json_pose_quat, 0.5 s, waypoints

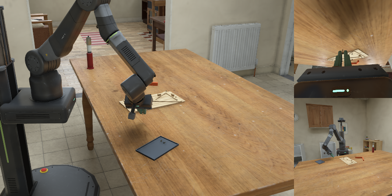R 517 -160 820, 19 63 -75, -97 23 -5, 6. Base. Camera 490 -1420 1420, 3 92 -39, 100 -3 0
{"arm": {"position": [0.517, -0.160, 0.820], "rotation": [0.289, -0.587, 0.729, 0.200], "gripper": 0.006}, "base": [0.000, 0.000, 0.000]}

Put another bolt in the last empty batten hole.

{"arm": {"position": [0.481, -0.048, 0.827], "rotation": [0.438, -0.500, 0.679, 0.311], "gripper": 0.000}}
